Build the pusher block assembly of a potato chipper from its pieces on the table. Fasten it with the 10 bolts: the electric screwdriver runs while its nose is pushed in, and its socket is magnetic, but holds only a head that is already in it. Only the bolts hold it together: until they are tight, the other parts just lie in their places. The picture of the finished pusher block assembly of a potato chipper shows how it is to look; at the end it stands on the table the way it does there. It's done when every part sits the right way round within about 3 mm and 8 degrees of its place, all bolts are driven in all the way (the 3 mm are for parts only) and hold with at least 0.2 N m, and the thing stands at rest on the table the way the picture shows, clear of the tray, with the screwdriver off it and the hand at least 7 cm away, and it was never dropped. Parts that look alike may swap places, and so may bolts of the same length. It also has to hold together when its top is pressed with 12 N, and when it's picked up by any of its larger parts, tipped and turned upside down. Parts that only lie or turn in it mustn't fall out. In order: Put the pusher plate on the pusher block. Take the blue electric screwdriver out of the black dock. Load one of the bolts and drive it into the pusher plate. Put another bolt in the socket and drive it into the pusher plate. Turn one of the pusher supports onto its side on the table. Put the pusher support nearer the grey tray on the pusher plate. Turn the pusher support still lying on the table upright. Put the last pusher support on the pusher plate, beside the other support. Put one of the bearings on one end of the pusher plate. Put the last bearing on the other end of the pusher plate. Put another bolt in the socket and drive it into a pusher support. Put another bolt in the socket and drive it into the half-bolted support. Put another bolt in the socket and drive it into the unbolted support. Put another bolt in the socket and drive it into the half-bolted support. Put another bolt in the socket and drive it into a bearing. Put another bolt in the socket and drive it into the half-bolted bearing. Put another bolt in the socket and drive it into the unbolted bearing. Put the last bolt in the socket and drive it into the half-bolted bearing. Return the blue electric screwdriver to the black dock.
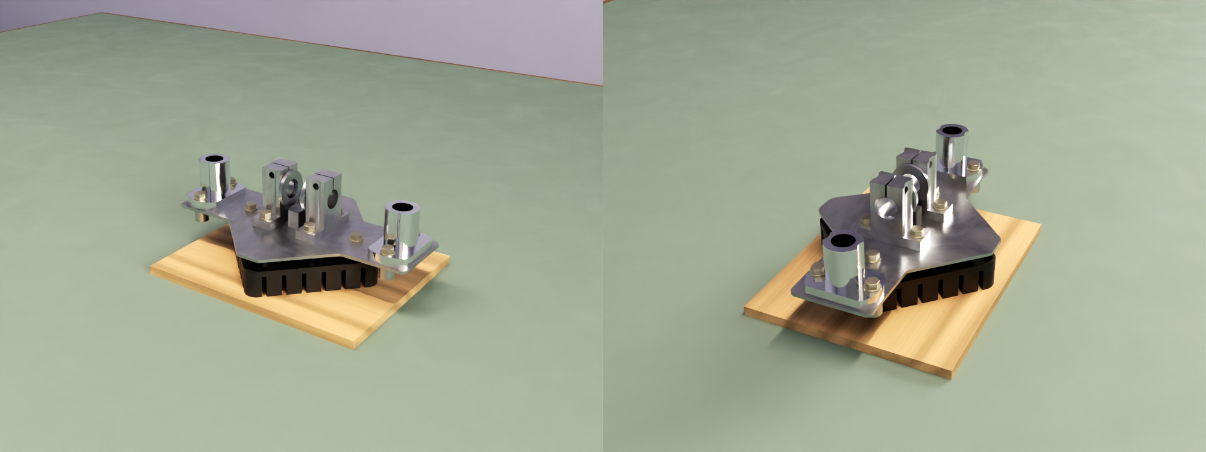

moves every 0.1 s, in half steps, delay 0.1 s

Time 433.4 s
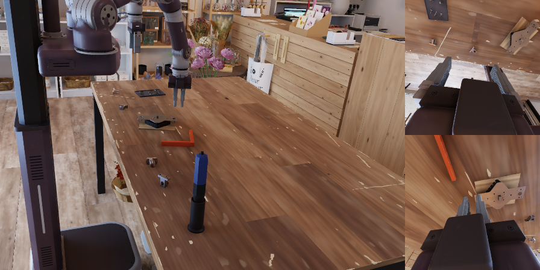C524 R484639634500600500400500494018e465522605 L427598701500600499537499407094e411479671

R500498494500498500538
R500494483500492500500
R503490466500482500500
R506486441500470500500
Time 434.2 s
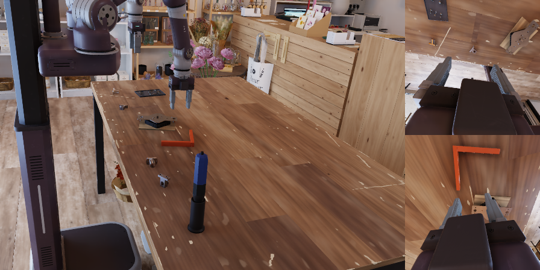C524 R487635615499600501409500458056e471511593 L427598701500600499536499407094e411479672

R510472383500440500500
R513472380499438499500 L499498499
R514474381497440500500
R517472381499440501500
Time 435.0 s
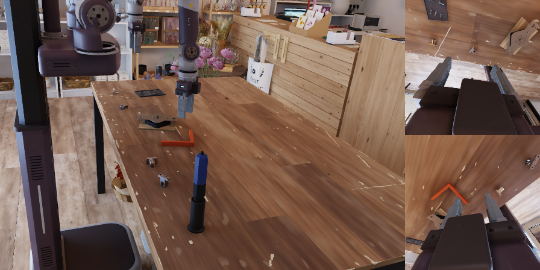C524 R494624566500600501476501403056e481497559 L427598701500600499536499407094e411479672

R512476381499440501500
R513472383497442500500
R516470383497440500500
R517472384497440500500
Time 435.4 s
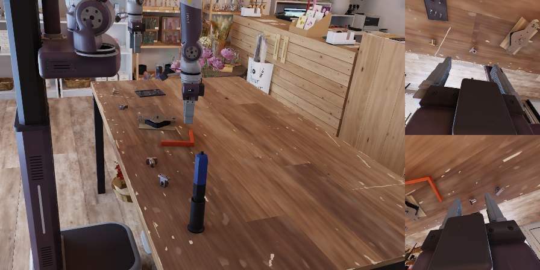C524 R497618542500600501520501402056e480493539 L427597701500600499536499407094e411479671

R517474387499440499500
R514474387497440500500
R512470384497440500500
R512470384497440500500
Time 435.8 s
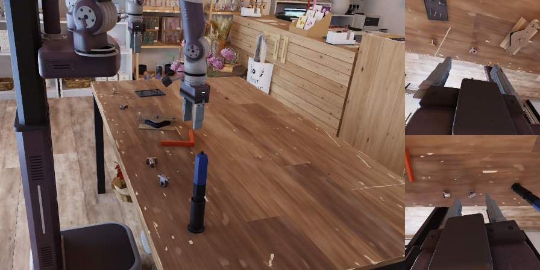C524 R500613518500600501560501420056e476490523 L427597701500600499536499407094e411479671

R513470385497440500500
R514468384497440500500
R516468383497440500500
R516474383497442500500
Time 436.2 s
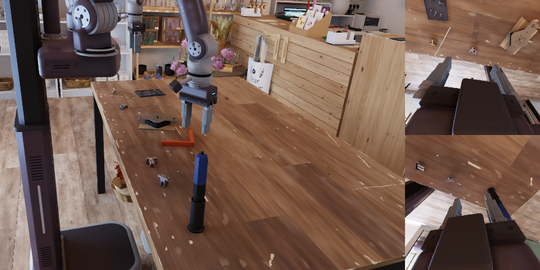C524 R503606494500600501589501454056e472490511 L427597701500600499536499407094e411479671

R514482390497444500500
R510488408497450500500
R507494431499460499500
R504500456499476499500
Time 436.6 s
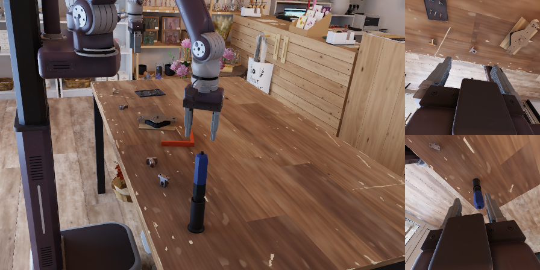C524 R506603473499600500600501491056e471494501 L427597701500600499536499407094e411479671

R501504476497488500500
hold
hold
hold
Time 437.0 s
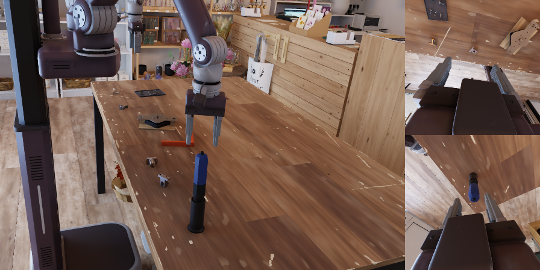C524 R507604468499600500600501500056e471496500 L427597701500600499536499407094e411479671

hold
R499498499
hold
hold
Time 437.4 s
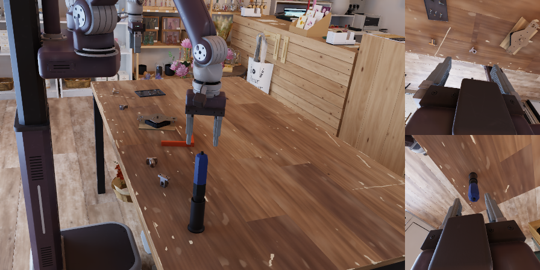C524 R507604468499600499600501499056e471496500 L427597701500600499536499407094e411479671

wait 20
R499502499
R501510496
R501520493
R499532490
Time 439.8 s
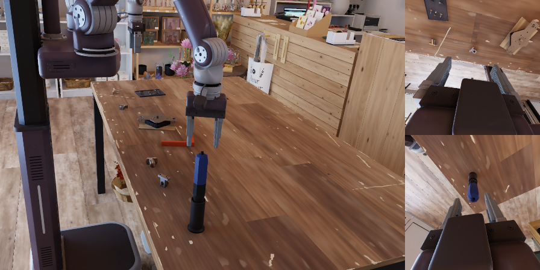C524 R507606467499600500600501499056e472498499 L427597701500600499536499407094e411479671

R500548489501502499500
R501560490
R501562496
R500560500
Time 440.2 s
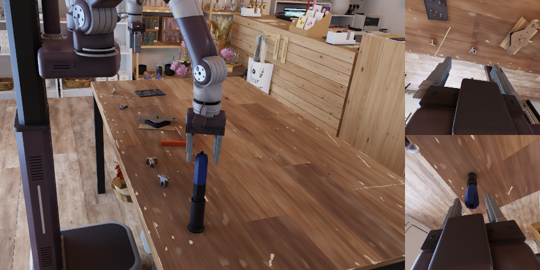C524 R508618465500600501600500498056e475507495 L427597701500600499536499407094e411479671

R499550501
R497536503
R496522501
R496512501
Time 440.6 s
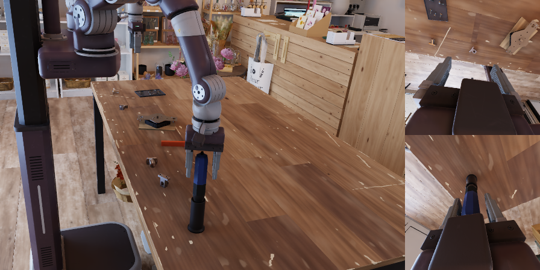C524 R508627466500600500600500499056e477514493 L427597701500600499536499407094e411479671

R497504500
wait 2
R499498501
hold
R499498501500500500460
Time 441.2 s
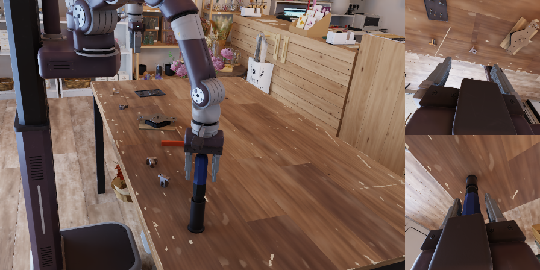C524 R508628466500600500600500499056e477514493 L427597701500600499536499407094e411479671

R497498500500500500460
R497498500499500499460
R500498500499500499490
R501498499500500500490
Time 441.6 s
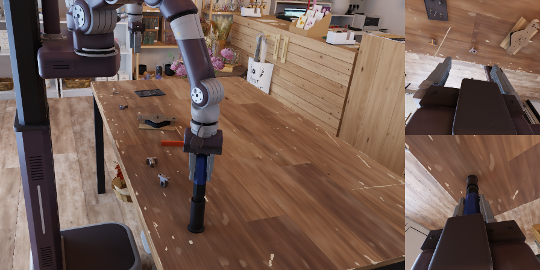C524 R507628466500600500600500499032e477514493 L427597701500600499536499407094e411479671

R501498499500500500490
hold
hold
hold
hold
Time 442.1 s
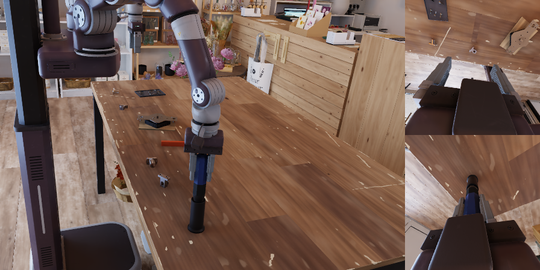C524 R507628466499600500600501499032e477515493 L427597701500600499536499407094e411479671

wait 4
R500496500
R500492500
R500482500
R500466500
R499454501
R499436504
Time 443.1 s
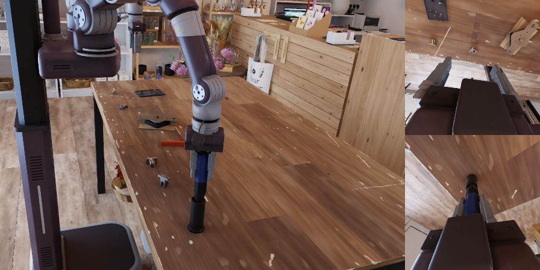C524 R508624466500600500600500499032e476510494 L427597700500600499536500407094e411479671

R499422504
R499412501
R497410500
R496416499
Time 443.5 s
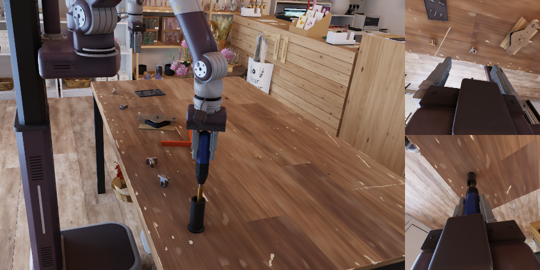C524 R508608466500600500600500499032e472498498 L427597701500600499536500407094e411479671

R496426499
R496446501
R497466503
R499484501
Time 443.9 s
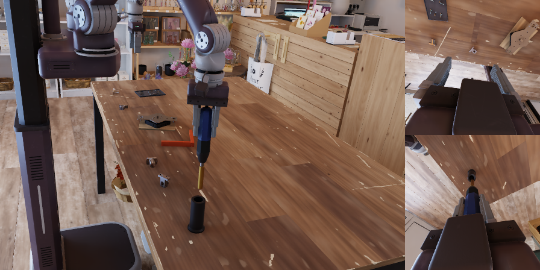C524 R507595466500600500600500498032e469491501 L427597701500600499536500407094e411479671

hold
R497496500
hold
hold
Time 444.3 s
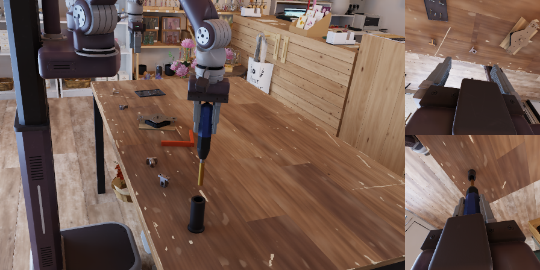C524 R508594466500600500600500498032e469491501 L427597701500600499536500407094e411479671

hold
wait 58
B500503500
B498511500
B496523500
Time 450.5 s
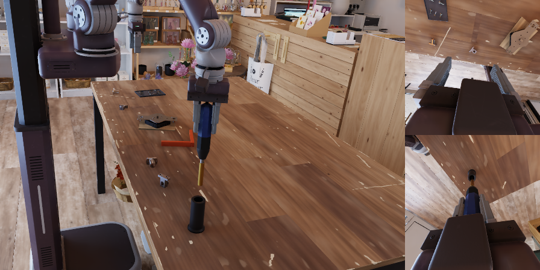C524 R507595466500600500600500498032e468491503 L427597701500600500536500407094e410479673

B495535500
B493545501
B491554501
B491559501
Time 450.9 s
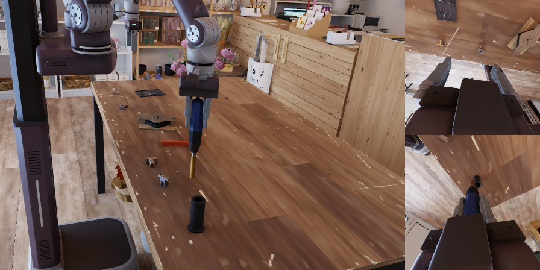C524 R499594481500600500600500499032e458491519 L419597715500600499537500407094e400480689

B490564500
B490566500
B490566501
B490564501
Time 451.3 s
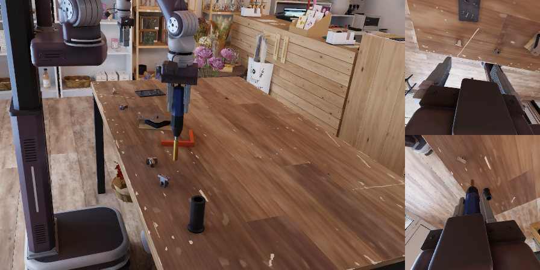C524 R486594504500600500600500499032e445491543 L405597739500600499537500407094e387479713

B490560500
B492552500
B493544501
B495533501
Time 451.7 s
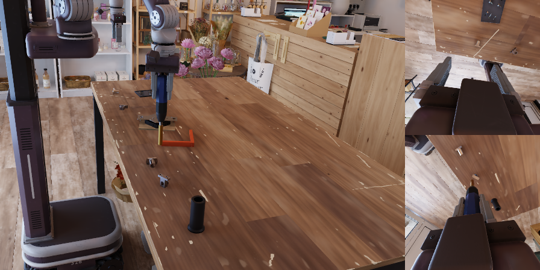C524 R473594527500600500600500499032e434491563 L392598761500600499537499407094e375479733

B497522500
B498511500
hold
hold
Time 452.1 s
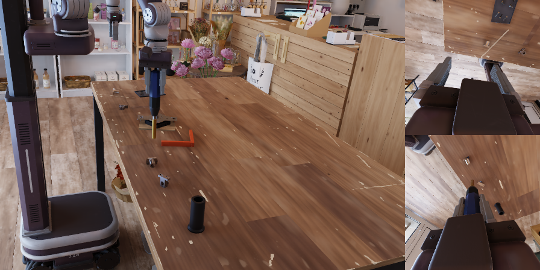C524 R469594534500600500600500499032e431492568 L388598768500600499537499407094e372479738

hold
hold
hold
hold
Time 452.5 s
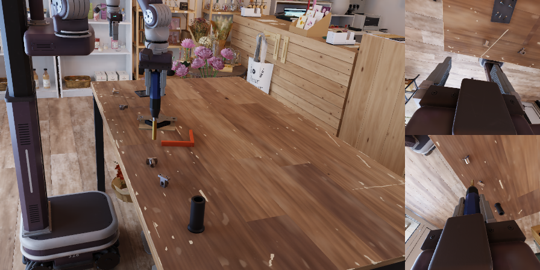C524 R470594533500600500600500499032e431491568 L388597767500600499537500407094e372479738

hold
hold
hold
hold
